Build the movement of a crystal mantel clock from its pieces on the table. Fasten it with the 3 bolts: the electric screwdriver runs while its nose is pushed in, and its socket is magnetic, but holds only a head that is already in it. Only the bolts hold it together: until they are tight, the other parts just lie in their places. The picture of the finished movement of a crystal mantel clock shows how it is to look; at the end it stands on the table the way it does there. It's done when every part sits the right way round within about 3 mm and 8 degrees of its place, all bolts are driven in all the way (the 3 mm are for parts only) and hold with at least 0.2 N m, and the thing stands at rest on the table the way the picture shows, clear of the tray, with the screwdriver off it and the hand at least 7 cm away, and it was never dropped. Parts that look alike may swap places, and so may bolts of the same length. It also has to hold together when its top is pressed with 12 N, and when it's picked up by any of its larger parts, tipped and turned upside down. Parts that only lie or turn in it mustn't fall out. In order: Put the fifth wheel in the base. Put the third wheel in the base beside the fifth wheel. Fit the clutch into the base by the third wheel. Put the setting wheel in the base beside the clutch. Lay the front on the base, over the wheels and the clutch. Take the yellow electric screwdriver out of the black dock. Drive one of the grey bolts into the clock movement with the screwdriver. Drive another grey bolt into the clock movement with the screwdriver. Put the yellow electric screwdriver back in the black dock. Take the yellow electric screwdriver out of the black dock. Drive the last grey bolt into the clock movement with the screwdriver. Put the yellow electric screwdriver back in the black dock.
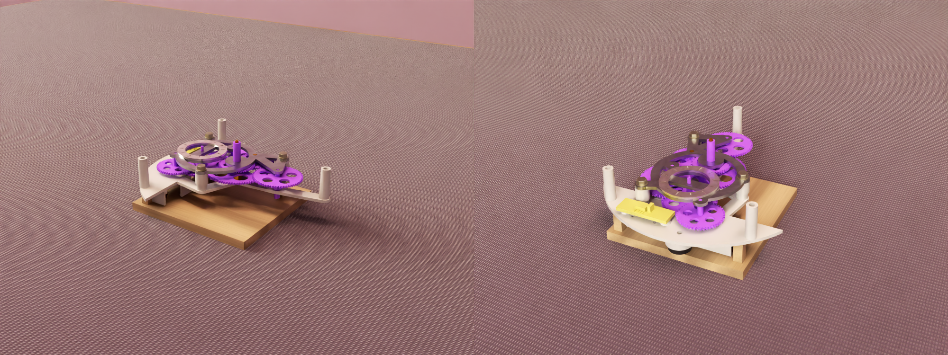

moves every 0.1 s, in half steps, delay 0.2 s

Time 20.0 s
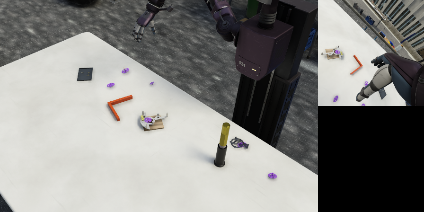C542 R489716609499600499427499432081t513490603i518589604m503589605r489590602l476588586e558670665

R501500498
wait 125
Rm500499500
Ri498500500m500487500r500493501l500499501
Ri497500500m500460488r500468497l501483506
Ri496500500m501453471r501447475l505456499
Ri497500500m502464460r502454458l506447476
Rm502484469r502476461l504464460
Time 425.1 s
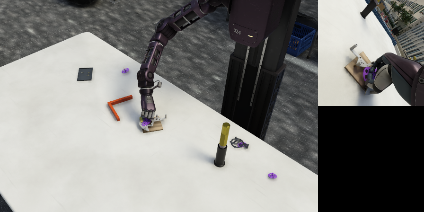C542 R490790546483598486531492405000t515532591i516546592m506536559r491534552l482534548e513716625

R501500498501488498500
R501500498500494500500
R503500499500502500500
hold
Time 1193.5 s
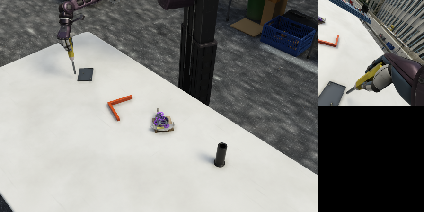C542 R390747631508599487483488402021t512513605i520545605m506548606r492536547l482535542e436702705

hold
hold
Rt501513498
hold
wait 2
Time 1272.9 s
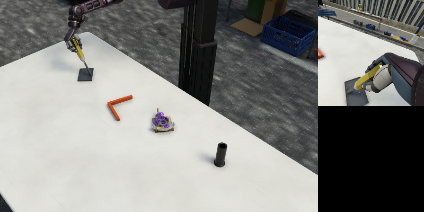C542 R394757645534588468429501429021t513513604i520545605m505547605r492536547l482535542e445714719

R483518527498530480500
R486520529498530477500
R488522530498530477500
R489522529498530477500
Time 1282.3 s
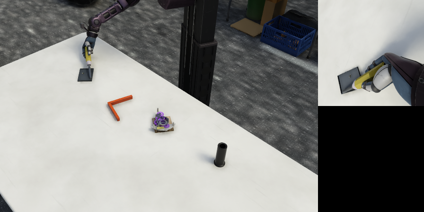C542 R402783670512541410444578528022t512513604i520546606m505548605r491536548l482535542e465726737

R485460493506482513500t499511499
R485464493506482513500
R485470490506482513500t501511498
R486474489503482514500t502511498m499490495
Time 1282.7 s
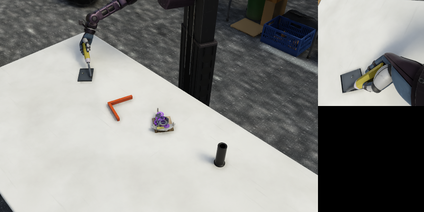C542 R399778671516545412437573525021t510513604i520545606m505548606r492536547l482535542e463723738

R487476487503484514500t504512498
R488478485503484514500
R488480485504484512500
R489480484504484512500m500491496
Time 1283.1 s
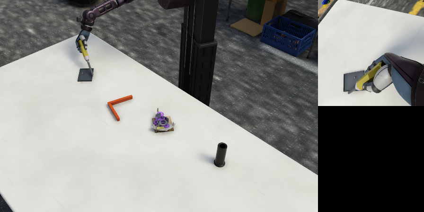C542 R396773669522550416427566520021t510513604i519545605m505548605r492536547l482535542e460721737

R488480485504484512500
R489480484503484514500
R489480484503482514500
R490480482503482514500
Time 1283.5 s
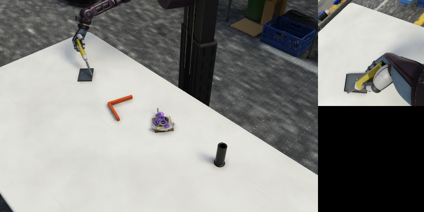C542 R394770666527554420420559513021t511513604i519545606m505548605r492536547l482535542e457720735

R490480482504484512500
R492480483504484512500
R493480484504484512500
R493480484503482514500t502512498
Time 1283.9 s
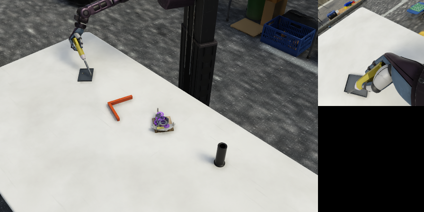C542 R391766663531559425414551505021t511513604i519545606m505548605r492536547l482535542e454718733

R492482483503482514500
R493482481503482514500t503512498
R493482481504484512500
R494482480504484512500
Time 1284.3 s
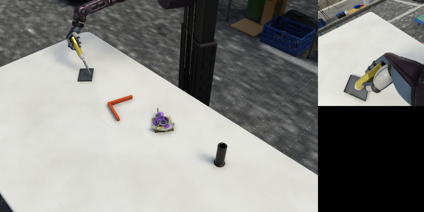C542 R389763660534564431410543496021t511513604i519545605m505548605r492536547l482535542e451717730

R494482482504484512500
R496482481503482514500
R496482481503482514500
R496484481504484512500
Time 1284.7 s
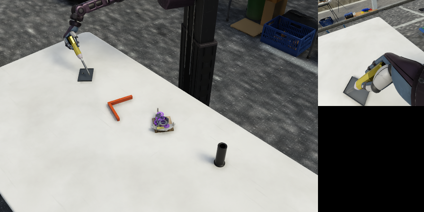C542 R388761657535569437407535486021t513512604i519545606m505547605r492536547l482535542e449715727

R496482481504484512500
R496484481504482512500
R496484481502482513500
R497484479502482513500
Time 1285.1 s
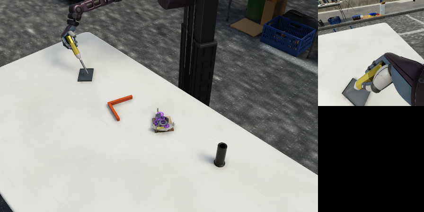C542 R386758654536574443407527476021t513512604i519545606m505547605r492536547l482535542e446714724

R498484480503484511500
R497484482504484512500t501513498
R499486483504482512500
R499486483503482514500
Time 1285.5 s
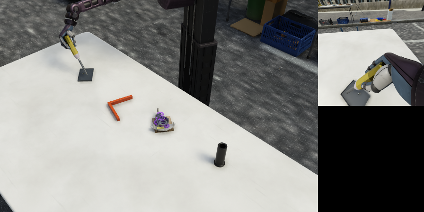C542 R385755650536578449408520465021t513512604i519545605m505547605r492536547l482535542e444712721

R498484480502482513500
R498486480503482511500
R501486479503482511500
R502486482504484512500
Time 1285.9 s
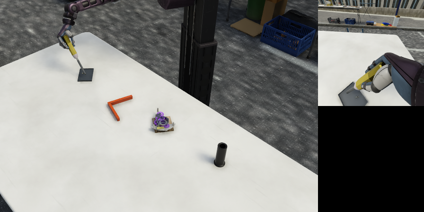C542 R384753647535582455412513455021t513512604i519545605m505547605r492536547l482535542e442711718

R501486484504484512500
R501486484504482512500t500512498
R501488484502482513500
R501490484502482513500
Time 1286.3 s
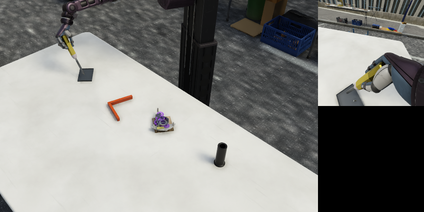C542 R384751644533586461417507445021t513512604i519545605m505547605r492536547l482535542e441709715

R501488484503482511500
R503488483503482511500i500496499
R505490484503482511500
R504490486504482512500
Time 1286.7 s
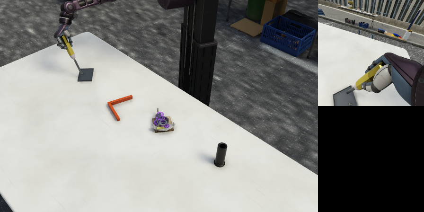C542 R383750641531589466424501435021t512512604i519545605m505547605r492536547l482535542e439707711

R502490485504482512500i499496498
R505490480502478515500
R508490476503472518500
R509488478505468522500t501513499
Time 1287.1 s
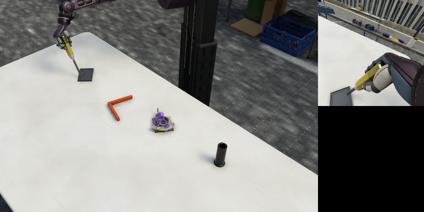C542 R383748638527592472433497426021t512512604i520544606m505547605r492536547l482535542e438706708

R514488478504466524500
R517490480504464524500
R522494483505464522500t501513498e496492495
R526496485505464522500
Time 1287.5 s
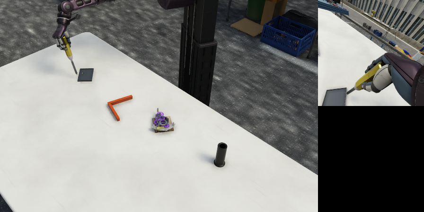C542 R384747634519596479451491414021t513512604i520545605m505547605r492536547l482535542e438704705

R531498488505464522500
R526498493503472518500
hold
hold
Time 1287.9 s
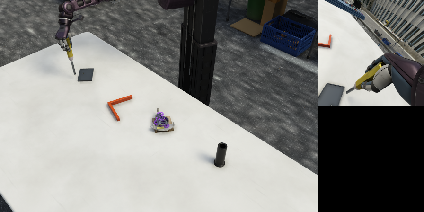C542 R388747631508599486475488404021t513512604i520545605m505547605r492536547l482535542e437704704

hold
R504496498
hold
hold
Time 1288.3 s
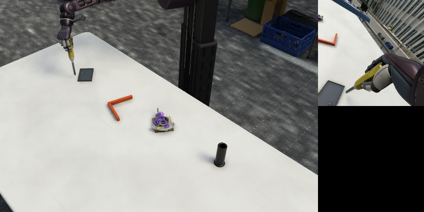C542 R390747631505599487482488402021t513512604i520545605m505547605r492536547l482535542e438704705

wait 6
Rm499492497
hold
hold
hold
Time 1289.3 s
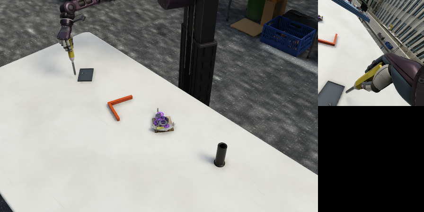C542 R390747631505599487482488403021t513512604i520545605m505547605r492536547l482535542e438704705

hold
Rt499512498
hold
hold
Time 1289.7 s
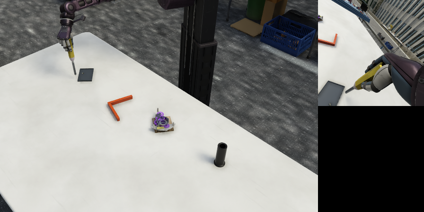C542 R390747631505599487482488403021t513512604i520545605m505547606r492536547l482535542e438704705

hold
Rt500513498
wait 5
Rt499513498m500492496
hold
hold
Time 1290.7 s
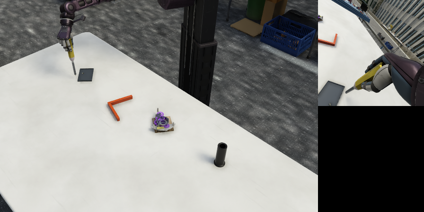C542 R390747631505599487482488403021t513512604i520545605m505547606r492536547l482535542e438704705

hold
hold
hold
Rt500513498
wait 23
Rm500492495
hold
hold
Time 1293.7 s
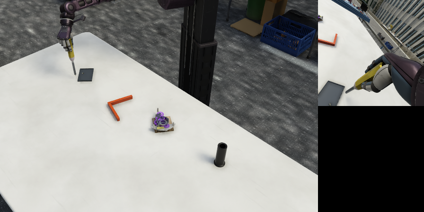C542 R390747631505599487482488403021t513512604i520545605m505547606r492536547l482535542e438704705

hold
Rt501513498
hold
hold
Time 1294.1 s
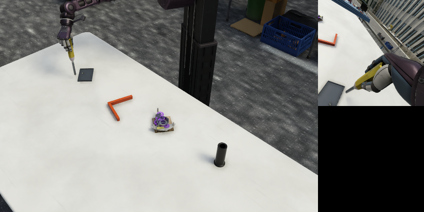C542 R390747631505599487482488403021t513512604i520545605m506547605r492536547l482535542e438704705

Rm498492496
hold
hold
hold
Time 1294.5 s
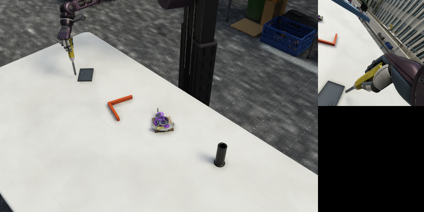C542 R390747631505599487482488403021t513512604i520545605m506547605r492536547l482535542e438704705

hold
hold
hold
hold
hold
Rt500513498
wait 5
Rt499513498
hold
hold
hold
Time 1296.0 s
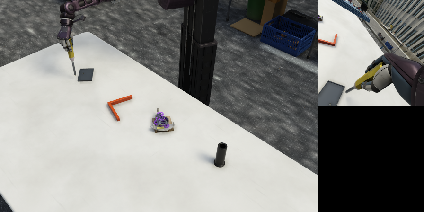C542 R390747631505599487482488403021t513512604i520545605m505547605r492536547l482535542e438704705

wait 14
Ri498495498
hold
hold
hold
hold
hold
hold
hold
hold
hold
hold
Ri499496498
hold
hold
hold
R507494493502498501500
R518486471504496500500e492486486
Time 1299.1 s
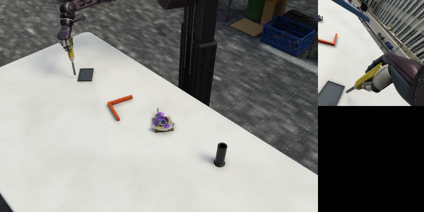C542 R390747631505599487482488403021t512513604i520545605m505547605r492536547l482535542e438704705

R536472442507492500500e487472471
R556460414510490499500e484456454
R577454399513488501500e484446443
R592456397516486501500e485436437
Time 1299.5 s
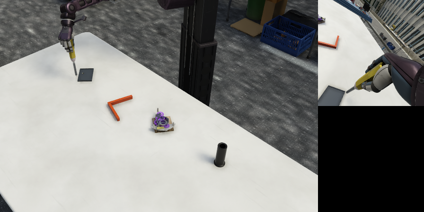C542 R394744624505599490485491402021t512513604i520545605m505547605r492536547l482535542e436702702

R601466410516486501500e487434438
R595478430516490501500e492436445
R585488451516494501500e495442455
R562496473513496501500e500454467
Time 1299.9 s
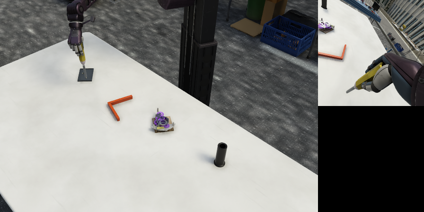C542 R412737605505600501494501400021t512513604i520545605m505547605r492536547l482535542e433690690

R541500488509498501500
R520500494e501486491
R508500498501500498500
hold
